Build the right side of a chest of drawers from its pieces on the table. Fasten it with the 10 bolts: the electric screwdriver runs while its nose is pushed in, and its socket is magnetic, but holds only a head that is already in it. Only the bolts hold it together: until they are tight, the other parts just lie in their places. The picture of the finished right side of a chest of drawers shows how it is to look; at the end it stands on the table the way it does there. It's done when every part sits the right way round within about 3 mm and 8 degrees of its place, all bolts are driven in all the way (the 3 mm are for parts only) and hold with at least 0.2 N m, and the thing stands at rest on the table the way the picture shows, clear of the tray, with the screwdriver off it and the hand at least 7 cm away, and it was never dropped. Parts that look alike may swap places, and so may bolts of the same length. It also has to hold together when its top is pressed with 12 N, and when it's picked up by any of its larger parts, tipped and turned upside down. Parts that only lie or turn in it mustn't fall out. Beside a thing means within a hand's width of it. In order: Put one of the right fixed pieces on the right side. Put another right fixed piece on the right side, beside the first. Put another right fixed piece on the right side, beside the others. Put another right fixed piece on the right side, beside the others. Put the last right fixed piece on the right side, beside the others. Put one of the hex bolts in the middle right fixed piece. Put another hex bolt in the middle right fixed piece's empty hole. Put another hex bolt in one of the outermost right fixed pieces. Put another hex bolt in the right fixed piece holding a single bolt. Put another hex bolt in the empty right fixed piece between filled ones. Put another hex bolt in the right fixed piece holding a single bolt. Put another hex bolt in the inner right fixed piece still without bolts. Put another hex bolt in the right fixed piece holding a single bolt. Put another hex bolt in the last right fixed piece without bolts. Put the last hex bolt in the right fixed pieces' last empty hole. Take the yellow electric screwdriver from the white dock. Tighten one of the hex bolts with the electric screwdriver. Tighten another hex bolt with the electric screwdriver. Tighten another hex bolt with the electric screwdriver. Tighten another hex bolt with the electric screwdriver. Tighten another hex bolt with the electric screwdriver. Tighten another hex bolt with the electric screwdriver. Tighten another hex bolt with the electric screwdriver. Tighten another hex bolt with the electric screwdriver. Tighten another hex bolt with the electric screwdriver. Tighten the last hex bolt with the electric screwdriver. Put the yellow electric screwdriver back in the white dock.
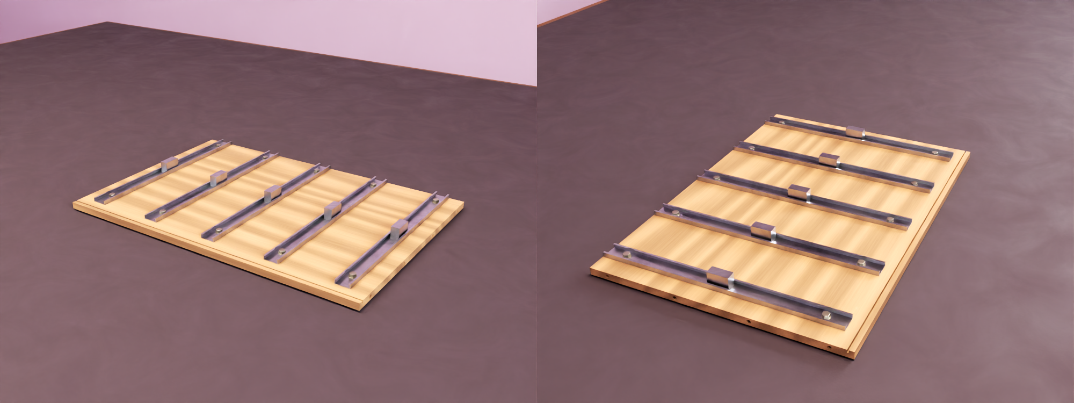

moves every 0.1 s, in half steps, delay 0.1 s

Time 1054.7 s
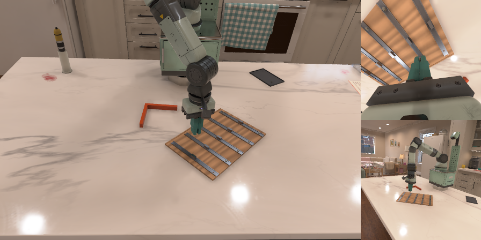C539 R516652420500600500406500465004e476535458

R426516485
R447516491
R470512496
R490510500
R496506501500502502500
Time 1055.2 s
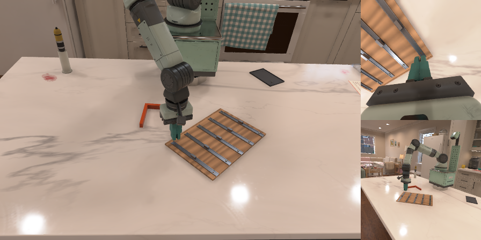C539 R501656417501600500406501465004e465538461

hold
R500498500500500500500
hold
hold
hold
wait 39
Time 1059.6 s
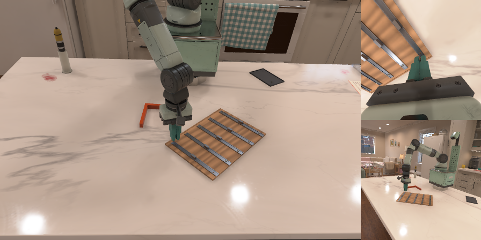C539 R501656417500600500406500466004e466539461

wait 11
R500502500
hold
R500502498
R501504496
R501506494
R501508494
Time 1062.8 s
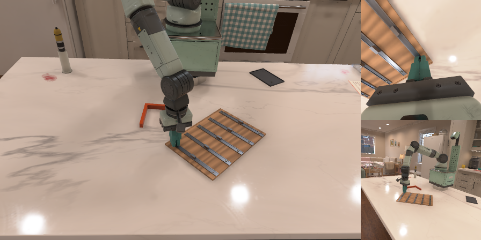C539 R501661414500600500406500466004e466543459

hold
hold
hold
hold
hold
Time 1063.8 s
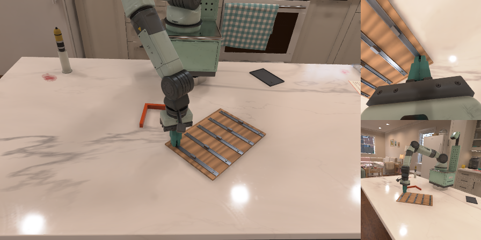C539 R501661414500600500406500466004e466543459

hold
hold
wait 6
R498500500500508500500
R498500502500520500500
R498500502500548500500
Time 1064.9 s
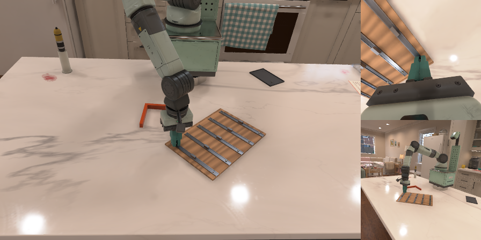C539 R502661414500600500405500470004e466543459

R500502500500576500500
R500502500500594500500
R500502500500604500500
R500502502500608500500
R502502502500608500500
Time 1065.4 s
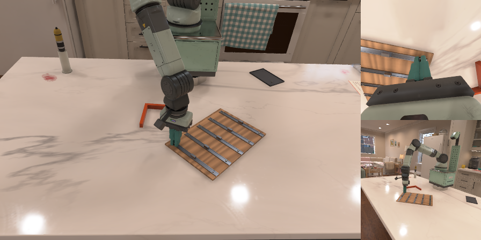C539 R502661414501600500412501547004e472539458

R502502500500608500500
R500502500502606500500
R500502500502606500500
R500502500500608500500e536490495
R500502500500608502500
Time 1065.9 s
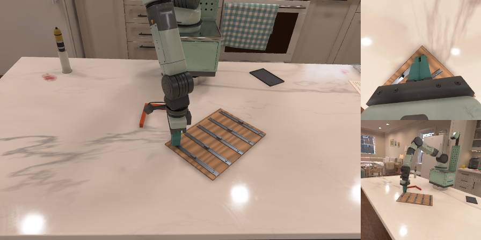C539 R502661415501600500493500600004e482534456

R500502500500610500500
R502502498500608500500
R502502500500606500500
R500502500500606500500
R498502502500608500500
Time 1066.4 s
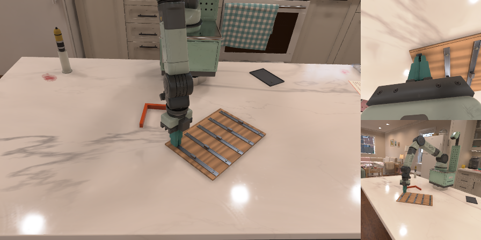C539 R502661414500600499581500558004e493531455

R498502502500608500500
R500502502500608500500
R500502500500608500500
R500502500500608498500
R500502500500608498500
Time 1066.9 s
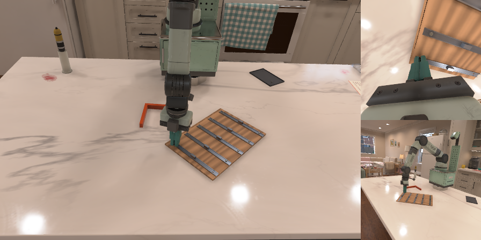C539 R501661414500600499592500461004e503530454

R500502500500606500500
R500502500500606500500
R500502500500608500500
R502502502500606500500
R502502500500606500500
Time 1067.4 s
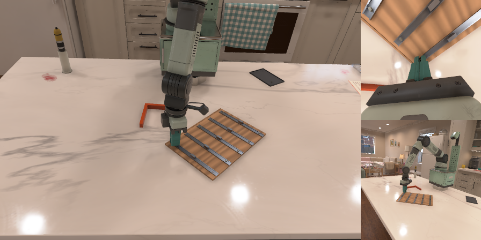C539 R501661414500600499515499401004e513531454

R502502500500606500500
R502502500500608500500
R502502500500608500500e533512501
R500502500500610500500
R500502502500608498500
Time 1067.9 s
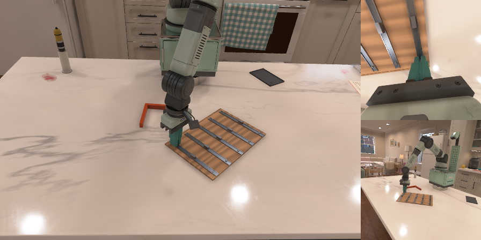C539 R501661414499600499425499434004e523534455

R500502502500608500500
R500502500500606500500
R502502500500600500500
R502500500500564500500
R500500500500522500500
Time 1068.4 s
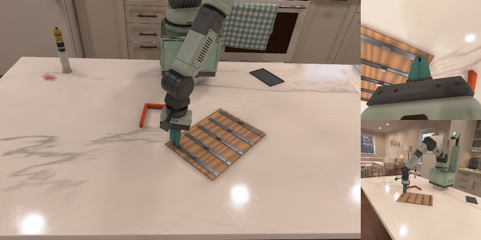C539 R501661415500600499403500524004e533538455

hold
hold
hold
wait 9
R500498500
R500496502
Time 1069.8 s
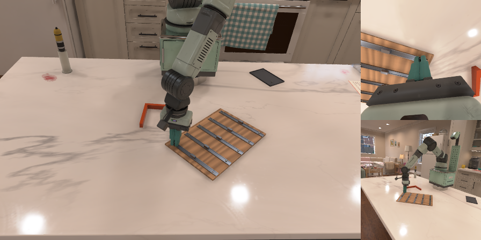C539 R501661415500600499404500527004e534539455

R500496500
hold
R498498500
hold
hold
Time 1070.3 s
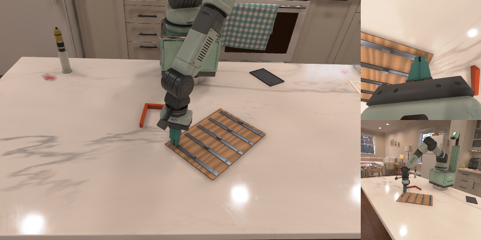C539 R501660415500600499404500527004e534538456

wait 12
R500498498
R500496498
hold
hold
hold
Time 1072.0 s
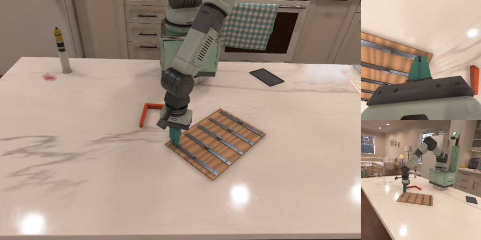C539 R501659414500600499404500527004e534538456

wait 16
R500498500
R502496500
R504492501
R505486503500496500500
R515480507502488500500
R534476513502476500500
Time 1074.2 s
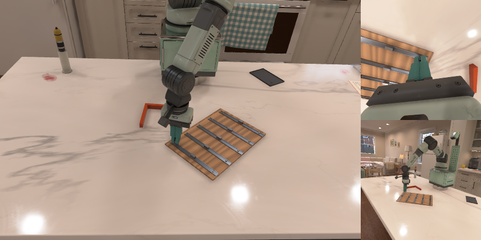C539 R502657415500600499403500525004e534536457

R555478522500462500500
R575480532500448500500
R591484543500440500500
R593486546500436500500
R590486547502434500500
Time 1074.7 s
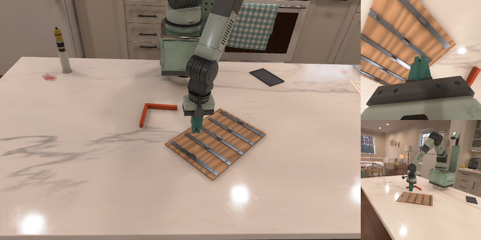C539 R521651423500600499402500482004e542527464

R589486551502434500500
R589490555500434500500
R586492561500434498500
R585492564500434498500
R581494564500436500500
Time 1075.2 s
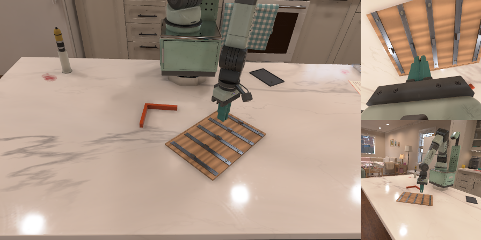C539 R545648438500600500431500427004e550518475

R582498568500434500500
R581500572502434500500
R579498573502434500500
R573498572500436500500
R570500576500436498500
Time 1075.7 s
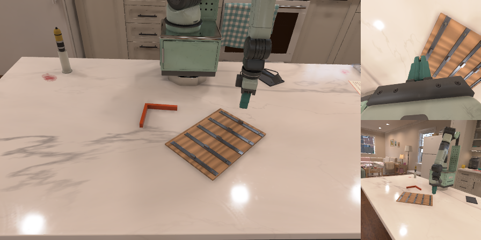C539 R567648456500600500487500401004e559514486

R568500577500436498500
R567502579500434500500
R565504581500434500500
R561504580500434500500
R557504581500434500500
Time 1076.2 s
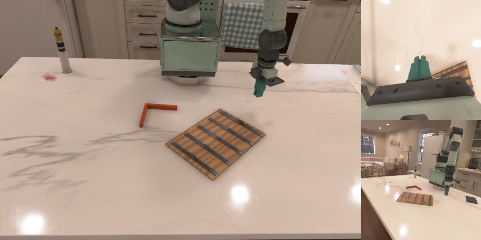C539 R585648478500600500547499412004e568513499

R554504587500432500500
R545506587500434500500
R544508593502432500500
R544508595500434500500
R543508597500432500500
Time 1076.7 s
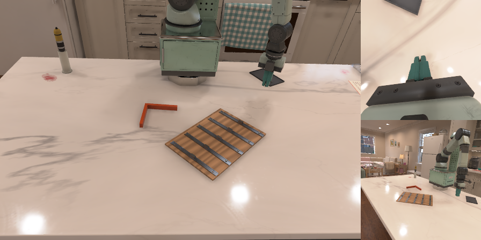C539 R599650502500600500591500458004e576514514

R539510598500432500500
R537512598502430500500
R534512601500428498500
R532514594500432498500
R524520581500442500500
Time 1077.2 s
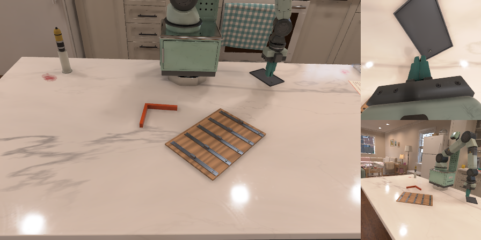C539 R610653529501600500597499522004e582517531

R517522567500452500500
R509522547500466500500
R504520529502480500500
R501514513
R501508504
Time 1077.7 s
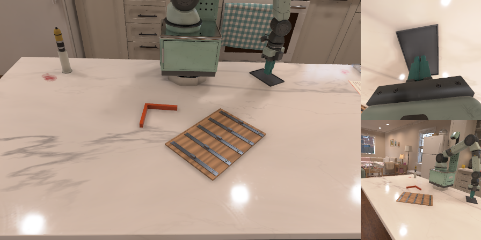C539 R613658542500600500584500553004e585522540

R502504500
hold
hold
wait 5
R500502500
hold
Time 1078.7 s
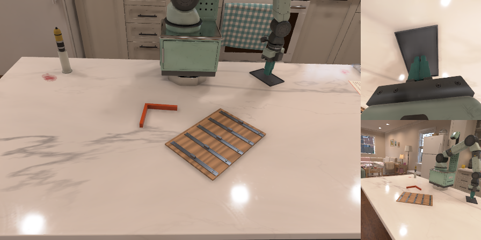C539 R613659542500600501585499553004e586523540

R502504500
hold
R500502500
R500502500
R500504500
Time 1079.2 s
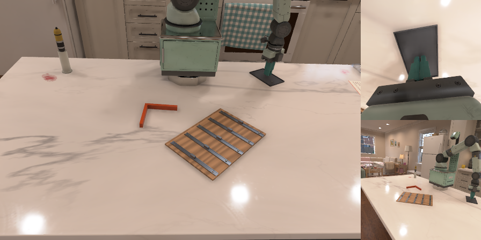C539 R613660542500600501585499553004e586524540

R500504502
hold
R500502500
hold
R500502500
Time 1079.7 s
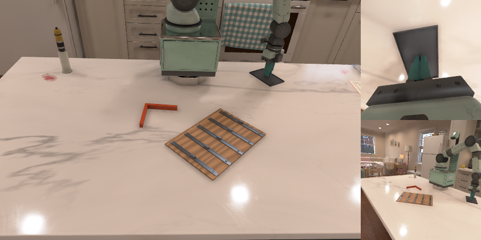C539 R613661542500600501585500553004e587525540

hold
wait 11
R498500500498500500506
hold
R500500498500500500514
R500500498500500500511
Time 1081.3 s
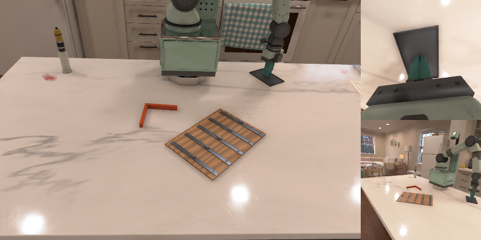C539 R613661542500600500585500553011e587525541

hold
hold
hold
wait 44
R500500500500498500500
R500500500500492500500
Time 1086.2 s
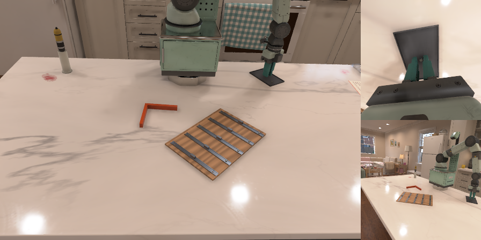C539 R613661542500600500585500553015e587525541

R500502500500486500500
R500502500500482500500
R500500502500480500500
R500500502500478500500
R500500500500476500500
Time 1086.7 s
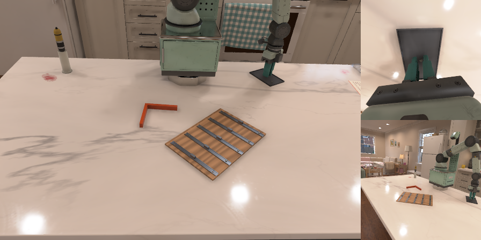C539 R613661542501600500575500566015e587525540

R500500500500474500500
R500500500500474500500
R500500500500472500500
R500500500500470500500
R500500500500470500500
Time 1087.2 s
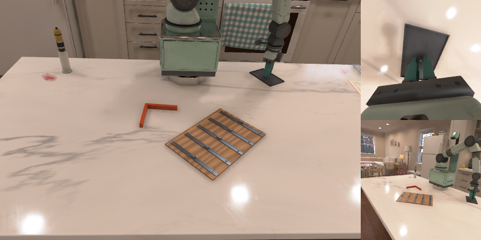C539 R613661542501600500556500583015e587525539

R500500500500470500500
R500500500500466500500
R500500500500466500500
R500500502500466500500
R500500502500466500500
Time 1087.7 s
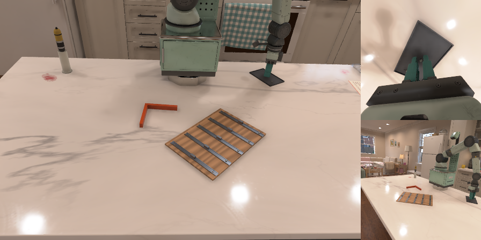C539 R613661542501600500529500596015e587525536

R500498500500466500500
R500498500500464500500
R500500500500464500500
R498500500500464500500
R500500500500464500500
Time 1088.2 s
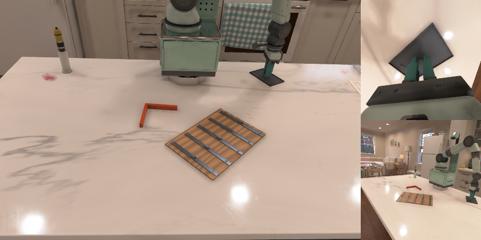C539 R613661542501600500495500600015e587525534

R500500500500464500500
R500500498500466500500
R500500498500466500500
R502500500500466500500
R500500500500466500500
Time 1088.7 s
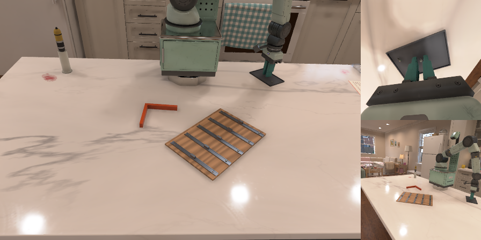C539 R613661542501600500463500593015e587526531

R500500500500466500500
R498502500500468500500
R500502500500470500500
R500500502500470502500
R500498502500472500500
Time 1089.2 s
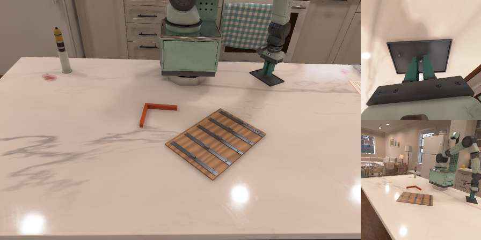C539 R613661542501600500436500577015e587526528

R500500500500474500500
R500500498500474500500
R500500498500476500500
R498500500500478500500
R500500502500478500500
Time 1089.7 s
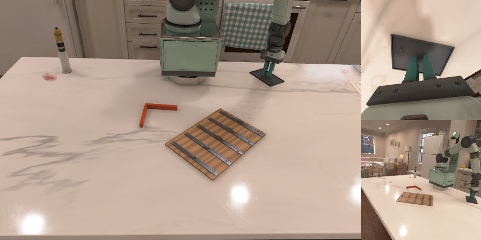C539 R613661542500600500419500559015e587527525

R500500500500480500500
R500500498500484500500
R500500500500492500500
hold
hold
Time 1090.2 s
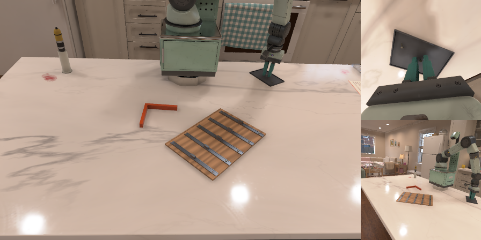C539 R613661542500600500412500547015e587527523

hold
hold
hold
hold
hold
hold
hold
hold
hold
hold
hold
hold
hold
hold
hold
hold
hold
hold
hold
hold
hold
hold
hold
hold
hold
hold
hold
hold
hold
hold
hold
hold
hold
hold
hold
hold
hold
R500500500500500500484
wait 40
R500496498
R499488496
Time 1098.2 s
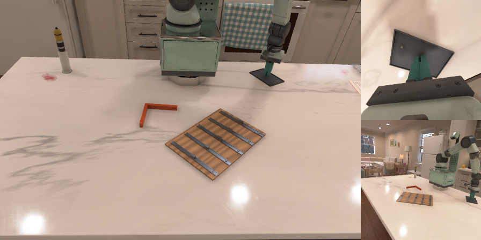C539 R613661542500600500412500548004e587527523

R495480485
R492472470500498500500
R488470449
R482472429
R477476414500498500500
